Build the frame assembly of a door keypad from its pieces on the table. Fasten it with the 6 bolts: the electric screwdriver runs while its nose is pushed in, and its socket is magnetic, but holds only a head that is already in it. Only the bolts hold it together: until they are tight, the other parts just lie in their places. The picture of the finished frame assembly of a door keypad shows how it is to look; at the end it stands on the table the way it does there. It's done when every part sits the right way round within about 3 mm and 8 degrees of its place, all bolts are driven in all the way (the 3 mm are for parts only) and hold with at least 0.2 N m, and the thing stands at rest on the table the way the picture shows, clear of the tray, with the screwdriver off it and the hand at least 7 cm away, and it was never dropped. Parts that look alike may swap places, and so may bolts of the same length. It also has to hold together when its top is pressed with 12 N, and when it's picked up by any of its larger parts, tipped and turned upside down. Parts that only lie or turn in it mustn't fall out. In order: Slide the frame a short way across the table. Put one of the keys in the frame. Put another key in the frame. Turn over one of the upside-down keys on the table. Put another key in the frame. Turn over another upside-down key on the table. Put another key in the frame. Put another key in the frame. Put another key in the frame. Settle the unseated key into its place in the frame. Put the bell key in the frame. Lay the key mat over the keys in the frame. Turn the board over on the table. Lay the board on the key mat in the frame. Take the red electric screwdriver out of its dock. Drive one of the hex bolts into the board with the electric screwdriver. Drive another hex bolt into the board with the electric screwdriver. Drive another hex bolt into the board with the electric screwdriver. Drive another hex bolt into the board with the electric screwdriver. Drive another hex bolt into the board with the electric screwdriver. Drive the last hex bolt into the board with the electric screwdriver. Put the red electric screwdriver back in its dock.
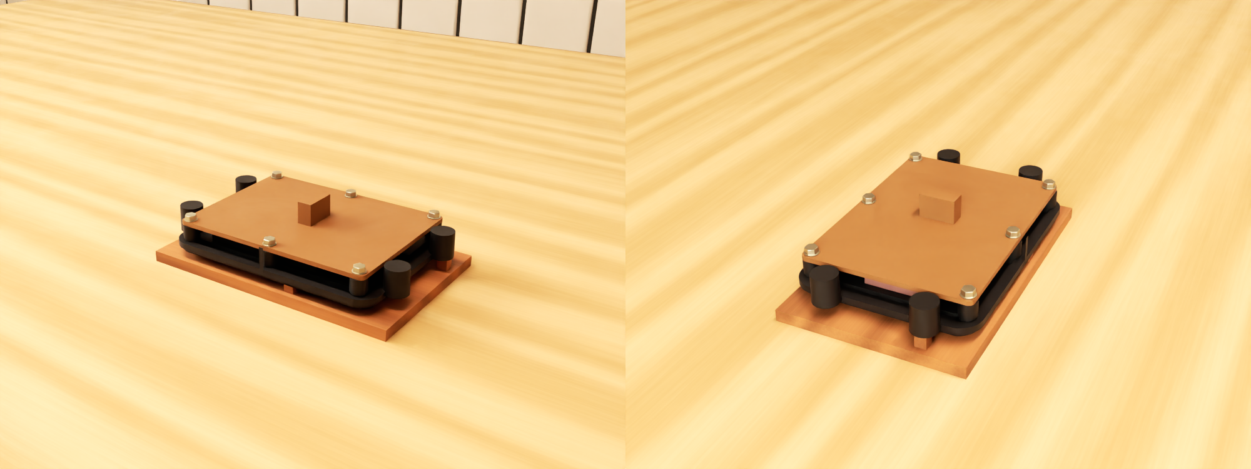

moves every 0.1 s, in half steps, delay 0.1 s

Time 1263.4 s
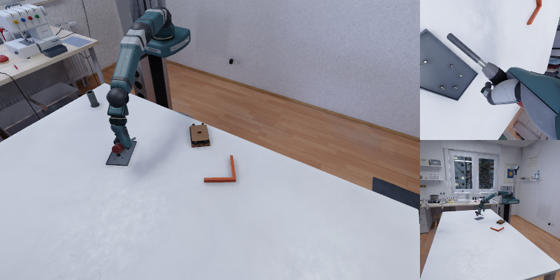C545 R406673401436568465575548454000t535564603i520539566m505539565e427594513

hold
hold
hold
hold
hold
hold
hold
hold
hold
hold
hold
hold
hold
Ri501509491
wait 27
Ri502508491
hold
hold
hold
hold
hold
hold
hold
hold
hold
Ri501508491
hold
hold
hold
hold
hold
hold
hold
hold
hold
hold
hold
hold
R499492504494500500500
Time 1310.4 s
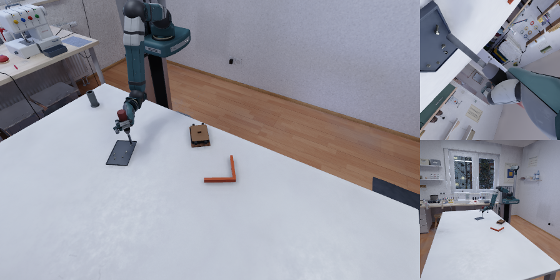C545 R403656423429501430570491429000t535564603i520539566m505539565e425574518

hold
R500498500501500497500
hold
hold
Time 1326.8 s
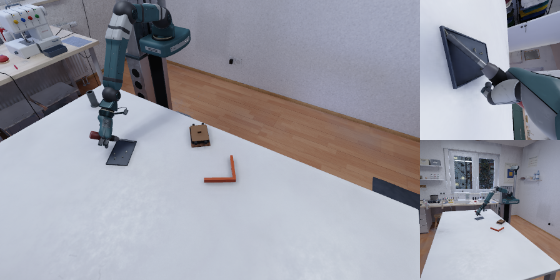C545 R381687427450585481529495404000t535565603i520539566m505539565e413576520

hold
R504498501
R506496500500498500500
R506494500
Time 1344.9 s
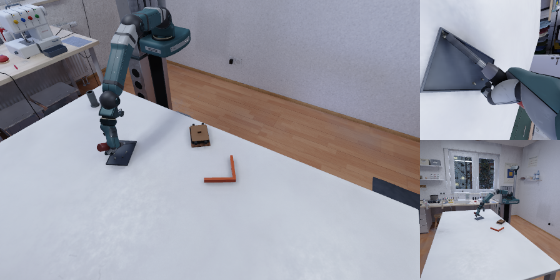C545 R391684413439577482560529425000t535565603i520539566m505539565e419587516

R499494496
R498494494
R498492494
R498490494
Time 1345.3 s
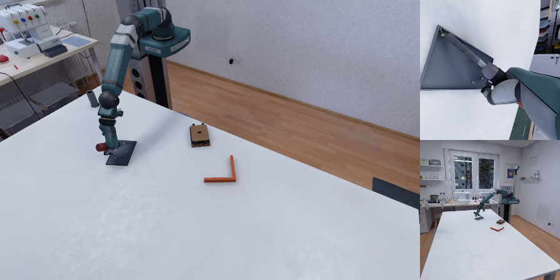C545 R390684412439577482559529425000t535565603i520539566m505539565e419588516

R502480495496498501500
R508472497491498503500
R514468504483494506500
R520470508476492510500
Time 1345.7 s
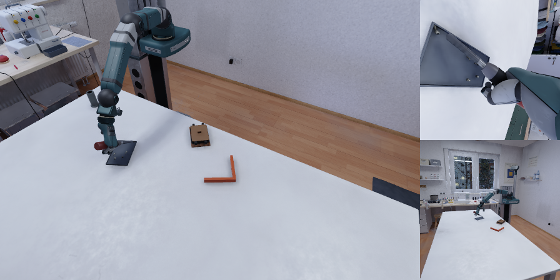C545 R390680411438576479560527424000t535565603i520539566m505539565e419585516

R523468511472490512500
R526468514470490512500
R525466517469490513500
R524464519469490515500
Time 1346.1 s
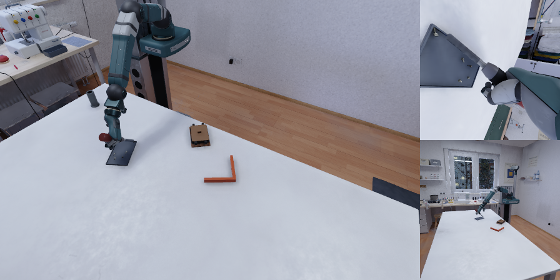C545 R394673413434564460563518424000t535565603i520539566m505539565e422574519

R524466521471490514500
R524470521471492514500
R523474524469492515500
R524474528469494515500
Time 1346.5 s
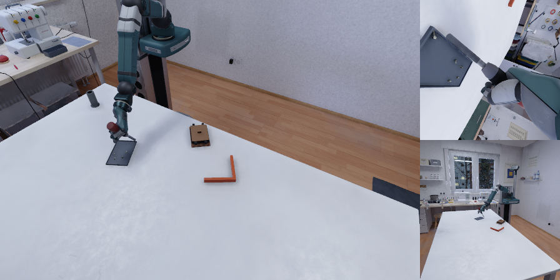C545 R399665417431545443566508426000t535565603i520539566m505539565e424567521

R523476530469494515500i502508491
R521478531469494515500
R521482531469496513500
R518484528472496512500
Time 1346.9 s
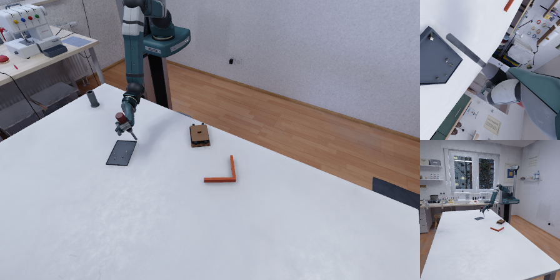C545 R404659422430522432570498428000t535565603i520539566m505539565e426567521

R514488523479498512500
R510492518484498508500
R506498511
R501498504496500501500
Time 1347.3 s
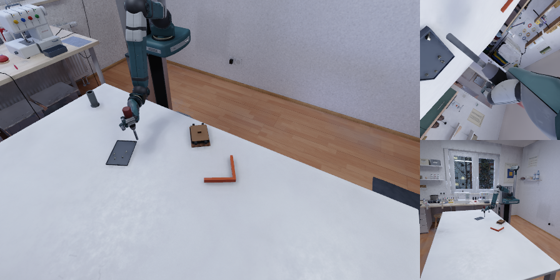C545 R408656428431505428572492431000t535565603i521539566m505539564e427570520

hold
hold
R500498500502500499500i501509492
hold
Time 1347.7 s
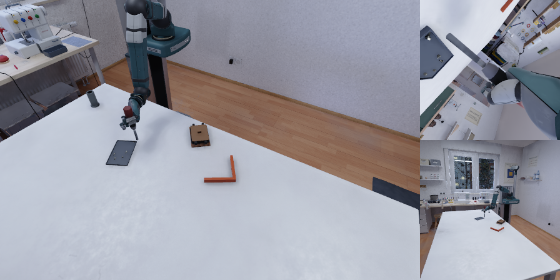C545 R408656428431503428572491431000t535565603i521539566m505539564e427571519

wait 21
Ri501509492
hold
hold
hold
hold
hold
hold
hold
hold
hold
hold
Rm501509494
hold
R498500501
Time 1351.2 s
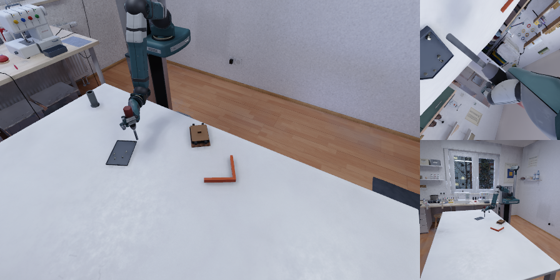C545 R408656428431503428572491431000t535565603i520539566m506539565e427570519

R486504496500502500500
R474506492500504500500
R468508492500506500500m500508493
R468510492
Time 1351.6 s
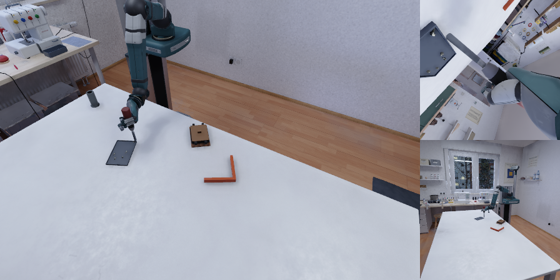C545 R405656427430503429571491430000t535565603i520539566m506540565e426572519

R478514497502504499500
R490518501
R496518501m500508493
R500514500
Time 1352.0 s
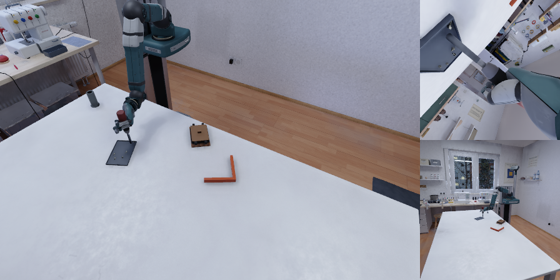C545 R400660426428503431569492428000t535565603i520539566m506539565e424575518

R500510500
R501512502
hold
hold
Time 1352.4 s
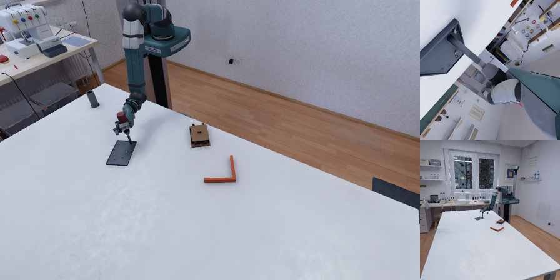C545 R400662426428503431569491428000t535565603i520539566m505539565e424577518

R498498501i501508491
R498488501
R496482499502500499500m500508493
R492478496503502497500
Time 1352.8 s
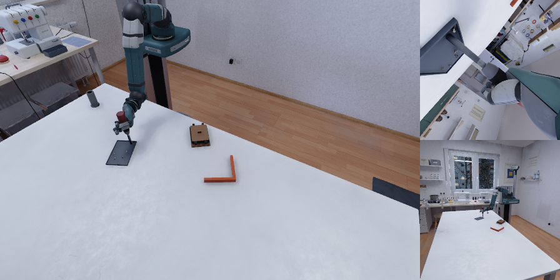C545 R400661426428504431569492428000t535565603i520539566m505539565e423576518

R487490492509502489500i502509491
R479504488514504480500
R474512486517506475500
R472516486520508472500
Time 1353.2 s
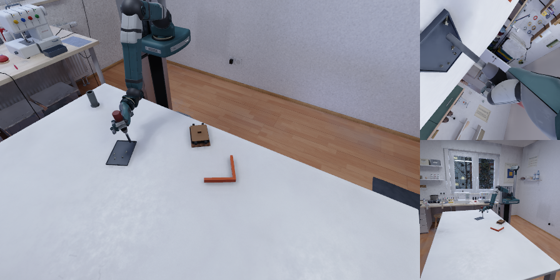C545 R397659424427513433567491426000t535565603i520539566m505539564e422572520

R471518489522508471500
R471520491522510471500
R472522493522510471500i501509492
R475524496522512471500
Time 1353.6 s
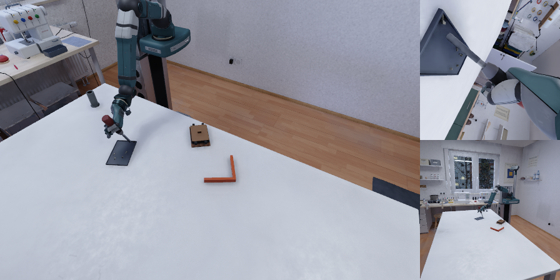C545 R390665422428538441560489420000t535565603i520539566m505539564e420570521

R476526498520512472500
R478526499520514472500
R479526501520514472500
R480526503520516472500
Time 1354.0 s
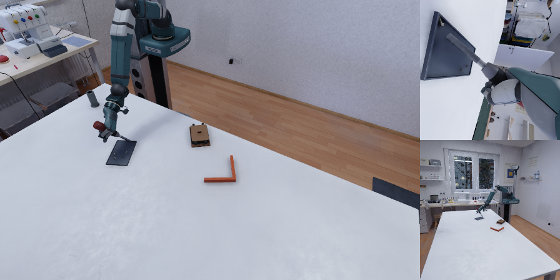C545 R384672422434560455550491414000t535565603i520539566m505539564e417570522

R483528506521516474500
R486528507519516474500
R488524508516514478500
R492518507513512483500
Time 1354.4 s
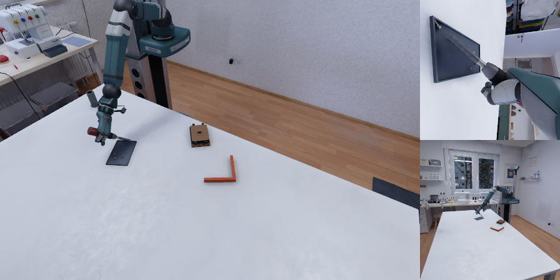C545 R380679424443577473537495407000t535565603i520539566m505539564e414573521

R500518506509508489500
R508516506504504494500
R510510503
R506502500501500497500
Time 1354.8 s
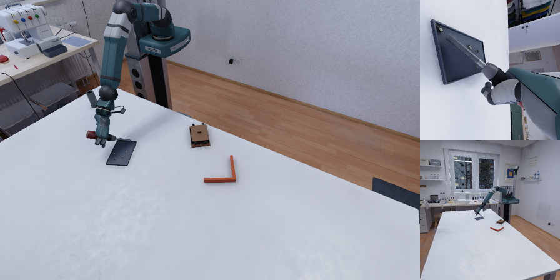C545 R380684425449584482531499405000t535565603i520539566m505539564e413575521

Rm501509494
hold
R503498501
hold
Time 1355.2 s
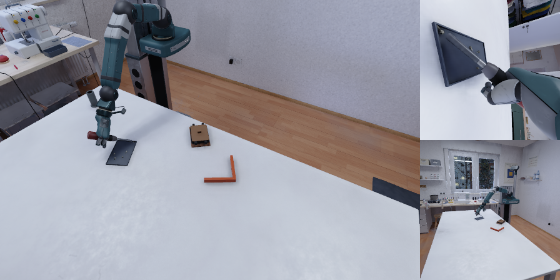C545 R380685425449584482531499405000t535565603i520539566m506539565e413576520

hold
hold
hold
Rm500508493
hold
hold
hold
hold
hold
hold
hold
hold
hold
hold
Rm500508493
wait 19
Ri501508491
hold
R504498499500498500500
R506500494504496501500
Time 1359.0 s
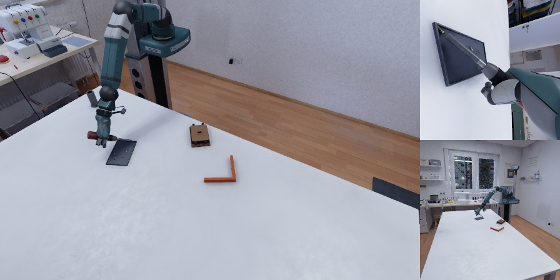C545 R380685426449584482531499405000t535565603i520539566m505539564e413576520

R509502490509494501500
R510504492509494501500
R509502495504494501500
R508500497
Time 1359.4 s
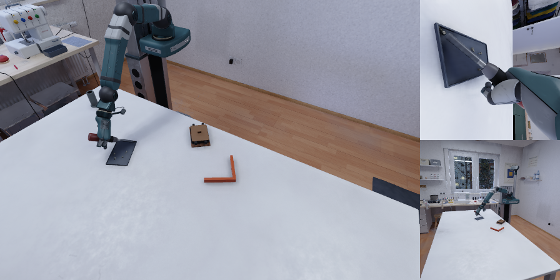C545 R381686424448584485535504406000t535565603i520539566m505539564e414577520

R506500500
R506500500
R506500500
R505502502
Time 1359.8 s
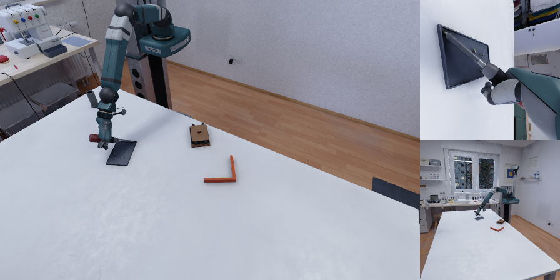C545 R382686424448584484536505407000t535565603i520539566m505539564e414578519

R503504503i502509492
R503502503502500499500
R503500501
R503500501
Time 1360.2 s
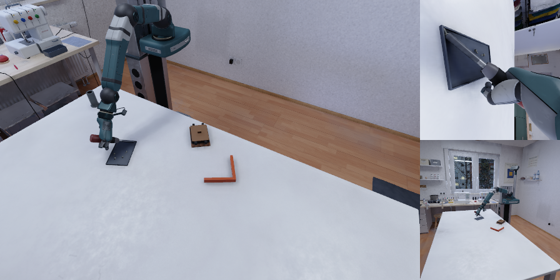C545 R382687424448584485536505407000t535565603i520539566m505539564e414578519

R504500499501498502500
R506498494505492502500
R509498488508490506500
R508498487508488506500m500508494
